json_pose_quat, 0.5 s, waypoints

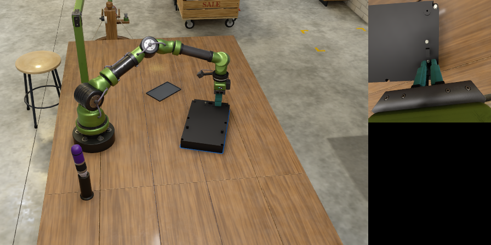R 549 141 814, 1 0 -100, 19 98 0, 12. Camera 143 -1389 1902, 13 78 -61, 99 -14 3
{"arm": {"position": [0.549, 0.141, 0.814], "rotation": [0.003, 0.095, 0.995, 0.000], "gripper": 0.012}}

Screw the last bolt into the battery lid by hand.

{"arm": {"position": [0.547, 0.148, 0.815], "rotation": [0.002, -0.259, 0.966, 0.001]}}
